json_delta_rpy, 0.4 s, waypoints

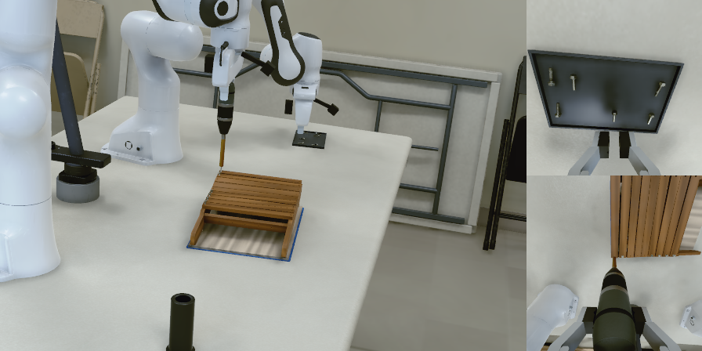R 314 123 269, 0 0 -100, 11 -99 0, 37. L 391 691 39, 0 0 -100, 21 -98 0, 10. Camera 830 -1692 751, -21 92 -34, 97 25 8

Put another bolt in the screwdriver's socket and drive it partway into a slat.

{"right": {"position": {"x": -0.2, "y": -3.6, "z": 1.6}, "rotation": {"roll": 0.1, "pitch": -0.1, "yaw": 0.0}, "grip": 0.02}, "left": {"position": {"x": 0.0, "y": 0.1, "z": 0.1}}}
